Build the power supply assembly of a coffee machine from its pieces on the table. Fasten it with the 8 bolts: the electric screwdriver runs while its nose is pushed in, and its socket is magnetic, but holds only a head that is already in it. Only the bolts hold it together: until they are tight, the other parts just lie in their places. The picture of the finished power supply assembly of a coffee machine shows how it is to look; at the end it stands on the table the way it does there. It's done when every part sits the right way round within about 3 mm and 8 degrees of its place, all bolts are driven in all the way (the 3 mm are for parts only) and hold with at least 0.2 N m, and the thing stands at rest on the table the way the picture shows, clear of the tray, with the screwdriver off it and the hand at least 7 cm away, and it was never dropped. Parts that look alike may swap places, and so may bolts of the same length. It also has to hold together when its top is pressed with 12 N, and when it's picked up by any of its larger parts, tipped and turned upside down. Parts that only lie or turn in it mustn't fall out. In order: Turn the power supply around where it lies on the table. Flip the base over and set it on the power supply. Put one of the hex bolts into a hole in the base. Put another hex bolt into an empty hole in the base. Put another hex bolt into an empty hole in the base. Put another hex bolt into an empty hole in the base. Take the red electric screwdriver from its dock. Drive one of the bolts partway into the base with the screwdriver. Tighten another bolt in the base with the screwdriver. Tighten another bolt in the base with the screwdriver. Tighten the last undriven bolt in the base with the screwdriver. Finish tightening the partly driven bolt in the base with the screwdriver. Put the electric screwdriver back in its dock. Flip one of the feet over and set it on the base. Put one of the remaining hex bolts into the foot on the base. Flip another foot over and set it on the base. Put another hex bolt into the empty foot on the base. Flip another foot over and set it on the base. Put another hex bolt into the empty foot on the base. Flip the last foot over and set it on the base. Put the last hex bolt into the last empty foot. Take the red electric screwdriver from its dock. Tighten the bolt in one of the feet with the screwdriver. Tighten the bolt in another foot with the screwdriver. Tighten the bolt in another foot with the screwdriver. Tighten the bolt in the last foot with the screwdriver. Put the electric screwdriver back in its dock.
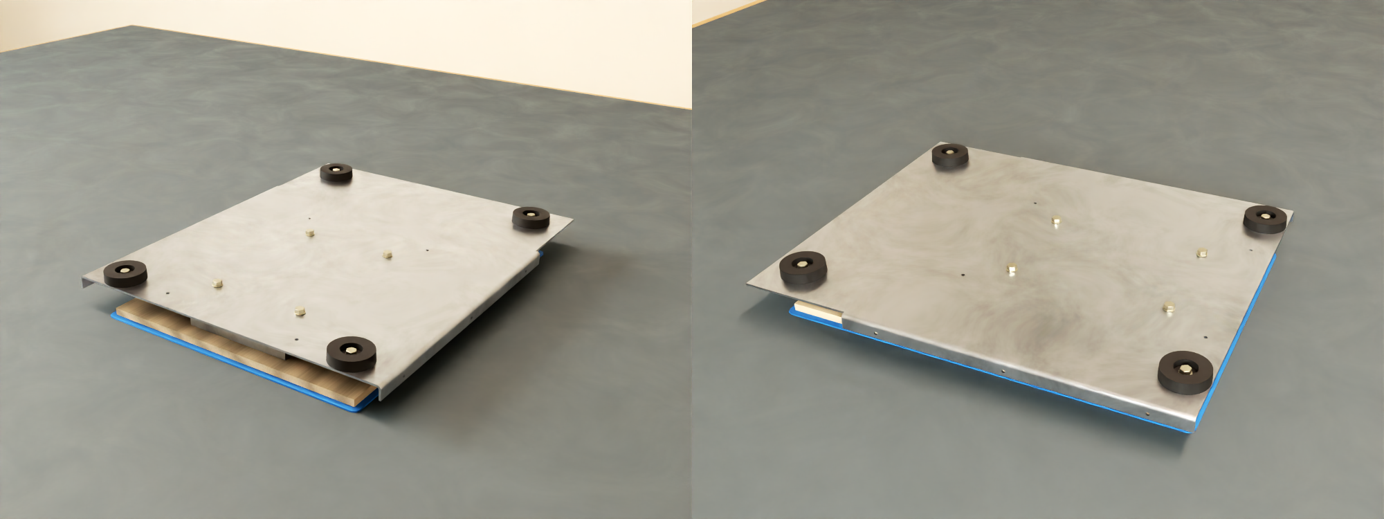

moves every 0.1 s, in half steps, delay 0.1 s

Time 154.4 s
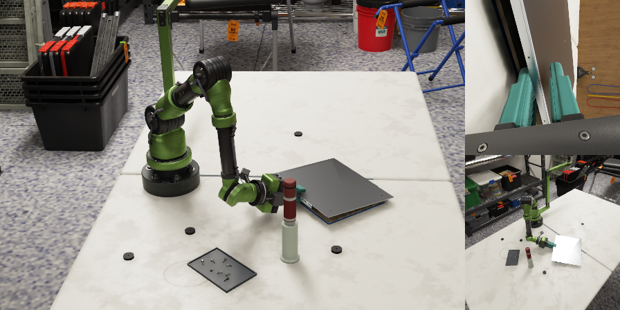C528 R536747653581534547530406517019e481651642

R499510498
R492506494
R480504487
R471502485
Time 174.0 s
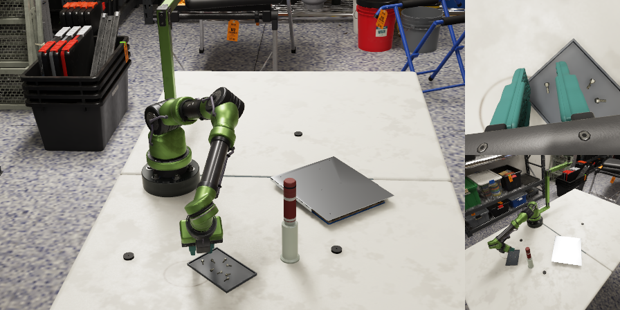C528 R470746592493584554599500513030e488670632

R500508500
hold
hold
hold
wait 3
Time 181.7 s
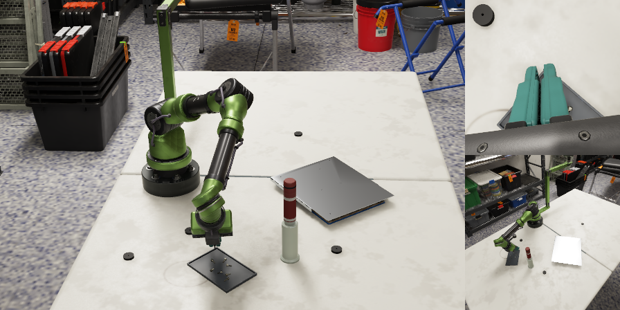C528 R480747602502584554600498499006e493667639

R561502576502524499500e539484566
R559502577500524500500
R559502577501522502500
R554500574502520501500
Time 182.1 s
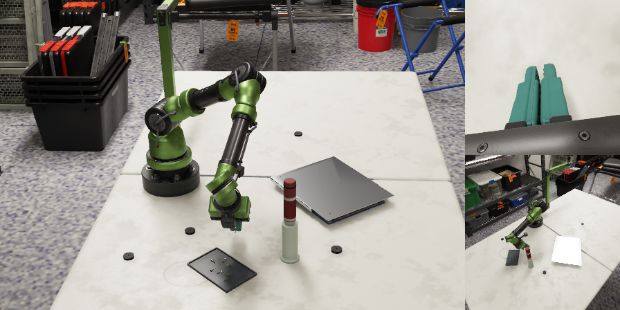C528 R493747619512584552598498480006e502663654

R540498562502516501500e522494563
R529500544501510504500
R517512524
R507520509500502500500
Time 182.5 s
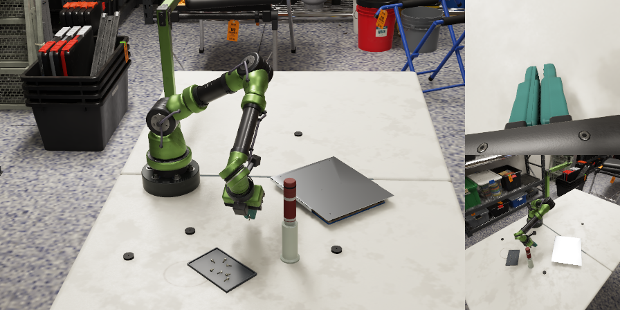C528 R502748631516584551596500470006e507661668

R502518501
R500514500
R500510500
R500506500500500500524
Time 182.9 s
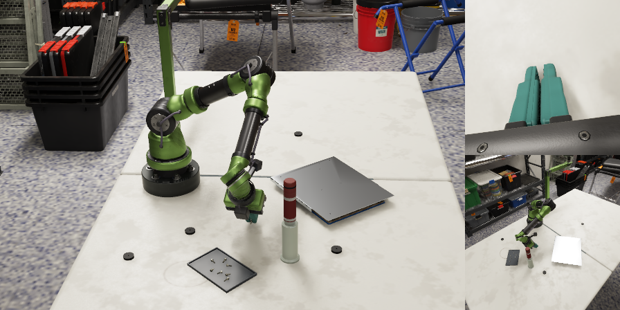C528 R502751632516584551595500470006e509664668

hold
hold
hold
hold
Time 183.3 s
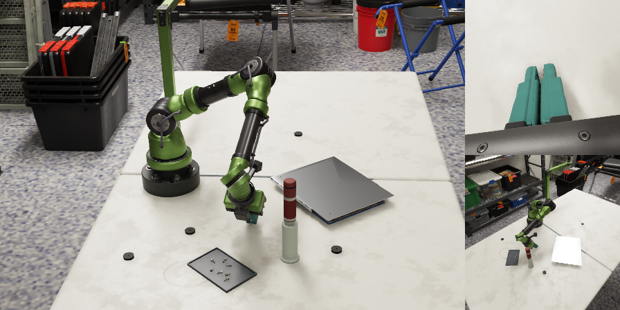C528 R502752632516584551595500470013e509664668

hold
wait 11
R500498500
R500492500
R500488500499498502500
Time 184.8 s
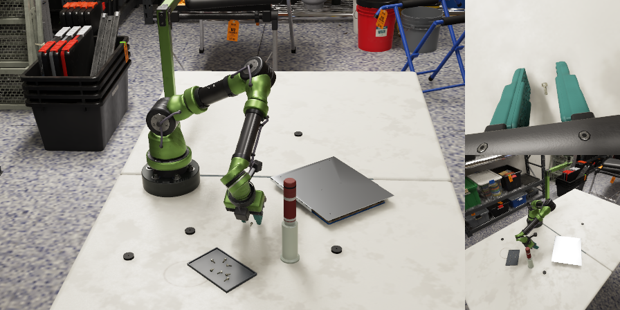C528 R502752632516584551595500470030e509664668

R498492501491494507500
R496500501484492511500
R496504501478490512500
R498504501475490513500
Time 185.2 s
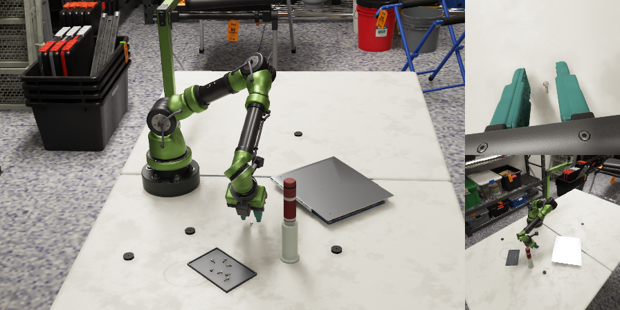C528 R502750632511588546596503473030e510663673

R499504498470494512500e518522574
R499504498467498509500
R501502498466500505500
R504500499468500503500
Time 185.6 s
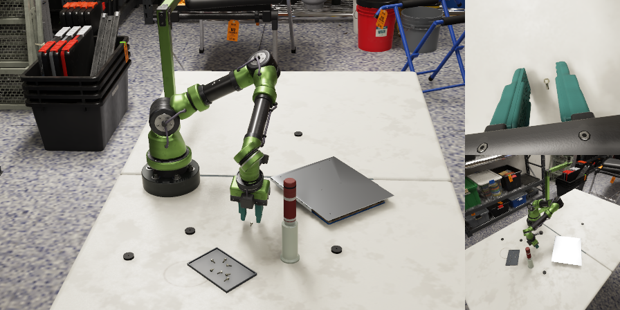C528 R501751632500597526597506477030e514667689

R504498501471502500500
R504498501477504498500
R501502502484502500500
R501504502492502500500e501520527
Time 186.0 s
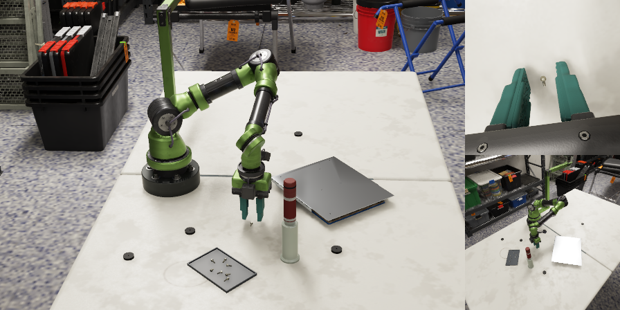C528 R502751632500600504597501474030e514672704

R501502502
R498500501500500500500
hold
R500500500
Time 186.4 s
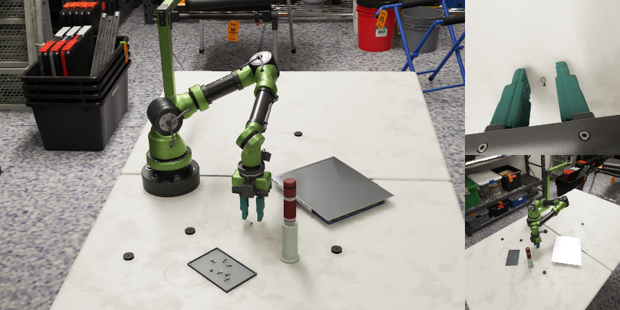C528 R502751632500600500596500473030e515674707

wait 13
R500500500500500500497
R500506500500504500496
R499512502500506500508
R499512502
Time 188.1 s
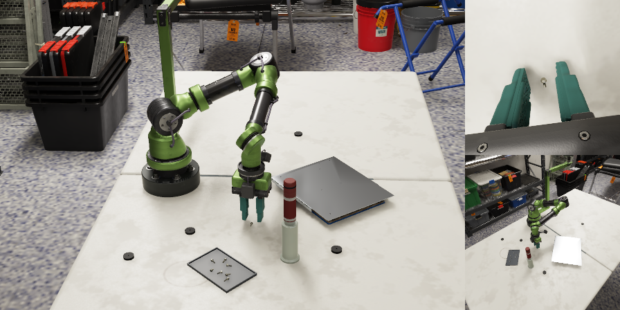C528 R502752632500600500596500472030e515675707

R501512502500502500497
R501510502
R498506501
R500504500
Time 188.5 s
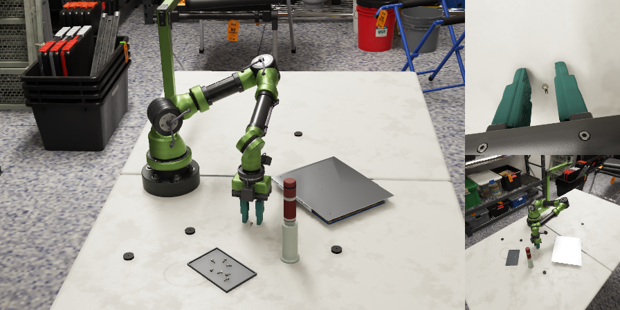C528 R502754633500600500596501470025e515677707

R500502500500500500497
hold
R500500500500500500497
hold
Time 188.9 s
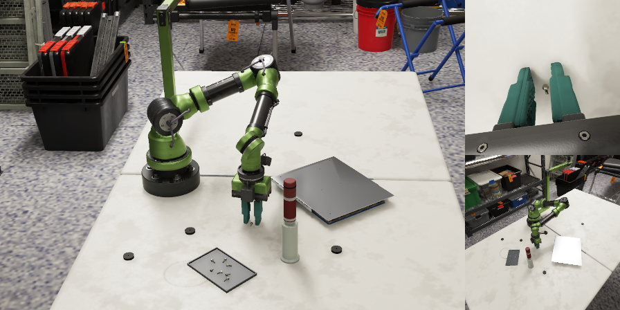C528 R502755633500600500596500470017e515677707

R500500500500500500497
hold
R500500500500500500497
hold
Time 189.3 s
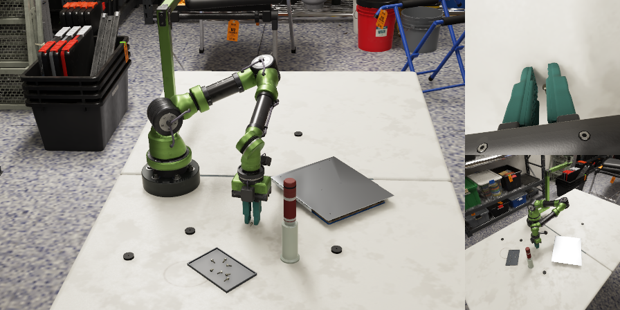C528 R502755633500600500596500470011e515677707

R500500500500500500497
hold
R500500500500500500497
hold
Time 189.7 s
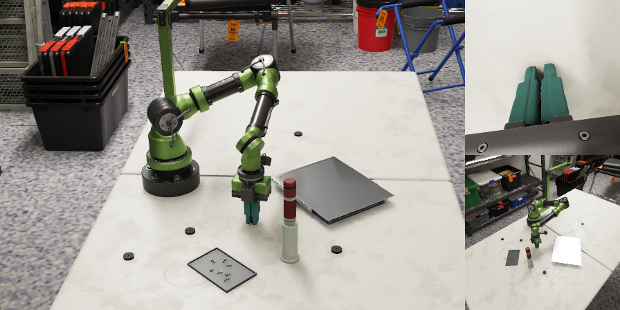C528 R502755633500600500596500470006e515677707

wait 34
R500494500
R500484500
R503472503501496502500
R504462507502490506500
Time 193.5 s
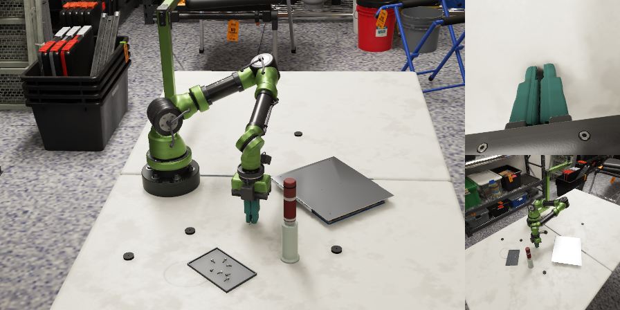C528 R502753633500600500596500470006e515676707

R507462510501480510500
R511470516501472512500e487484522
R511472518502468514500
R509472518502468516500
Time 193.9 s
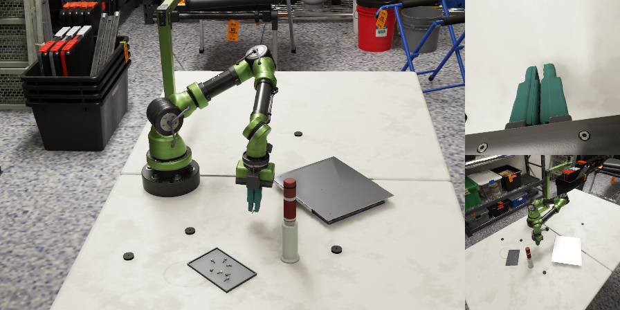C528 R504745635493600500599507484006e512671711

R509472516502468516500
R508474514502468516500
R508474512502468516500
R508474512500468516500e487492520
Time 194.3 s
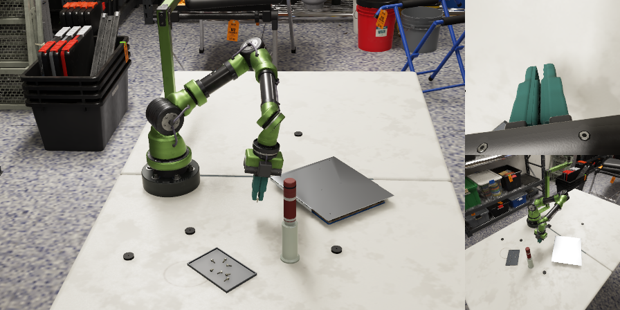C528 R506739639481598499598519509006e508666715

R510474512498468515500
R510476514498468515500
R508476514498468515500
R508476512496468516500
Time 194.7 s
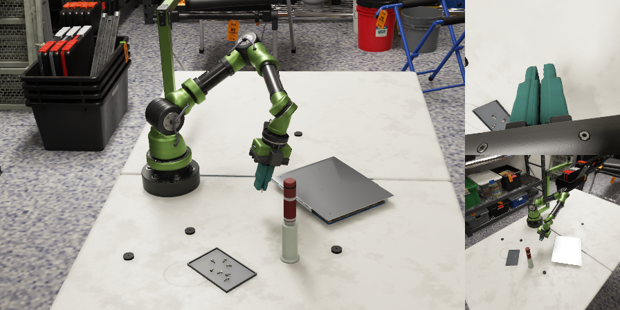C528 R508733642470595492589531533006e505664720

R509474510494468516500
R511474509494468516500e484500525
R511474509496468516500
R510478512496468516500
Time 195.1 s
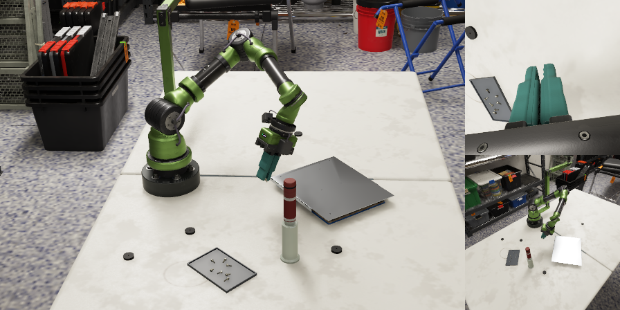C528 R510727644462590480574542552006e501663726

R512484513496468516500
R513490515495470518500e487512527
R515494517495470520500
R517498516495470520500
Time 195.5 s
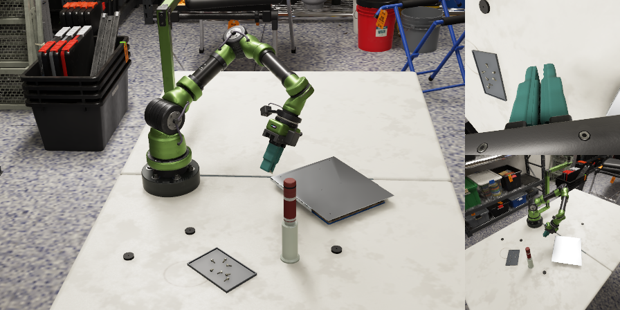C528 R512724647458584467553553566006e497664732

R516498514495470518500
R514498515495470518500
R514498515495470518500
R515498517495470518500e483516528
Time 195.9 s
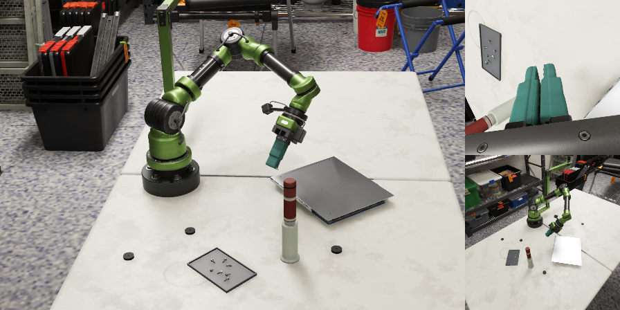C528 R516723651455576454528562574006e494666737

R515498517495470518500
R517498516493470519500
R517496516493470519500
R517496516493470519500e474458495
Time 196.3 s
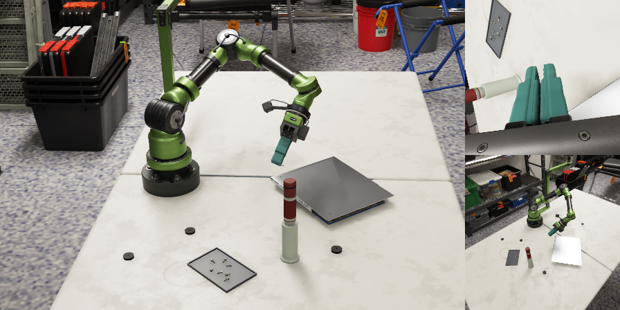C528 R520723654457567440501567574006e490669743

R517496516492470517500e473424470
R522496519494470516500e477432469
R522498519492470517500e483454476
R522498519492470517500e484466481
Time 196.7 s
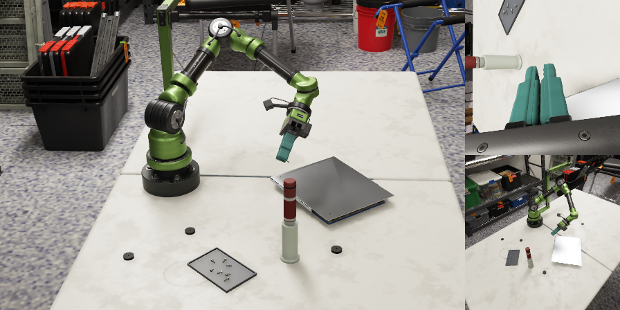C528 R524722658464558427475569568006e484658739

R520496519492468517500e486472485
R520494521492468517500e488476487
R522496521492470517500e491484490
R524498518490470517500e495488491
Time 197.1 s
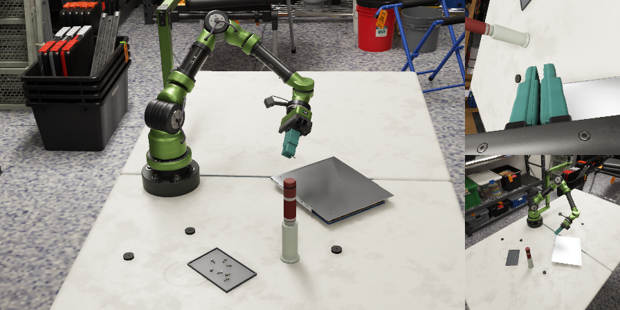C528 R528721663476550417451568554006e481651736

R523500516490470517500e497488488
R522500519492470517500e496486487
R522498521492470515500e496484485
R525498522490470515500e498486484
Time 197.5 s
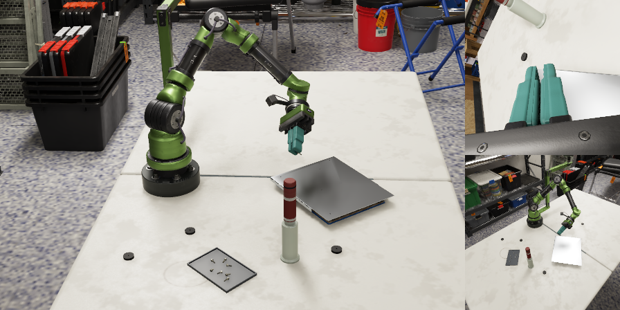C528 R533721667491542410432563536006e480648733

R525500522490470517500e501490487
R522504521488470518500e502496493
R520508519488470518500e505500495
R517512518486472518500e509500493
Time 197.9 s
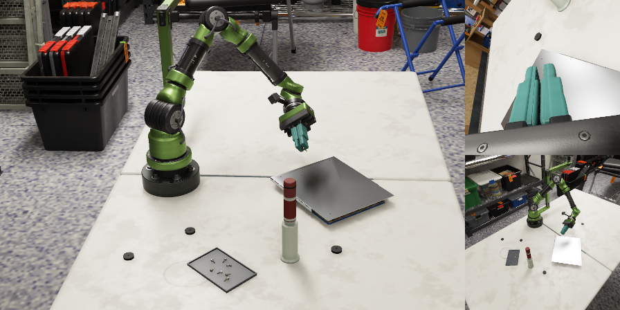C528 R539721672507534406418555514006e480646731

R516516519486474518500e514502490
R516518519487474520500e516502489
R517518516487472520500e516504489
R517520518486472518500e518504489
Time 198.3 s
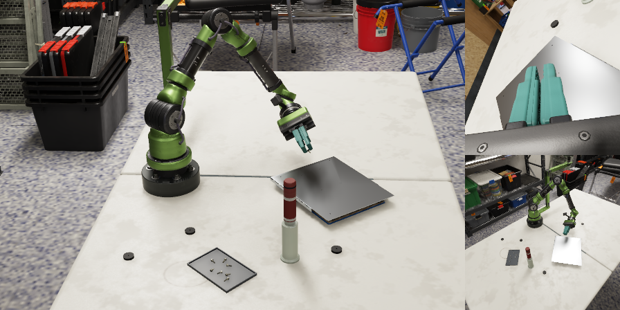C528 R542724676523527406410543490006e483647729

R518520520486472518500
R520518521486472518500
R521518523486472518500
R520518521486472518500e506510507
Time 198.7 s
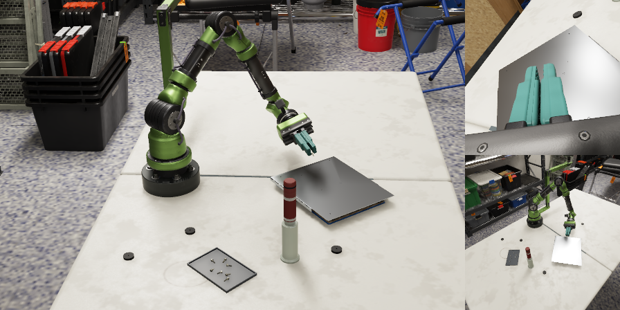C528 R547728680539522411410527467006e485649729

R520520521486472518500e513506494
R521520523488472518500
R521522523488474518500
R520522521490476515500
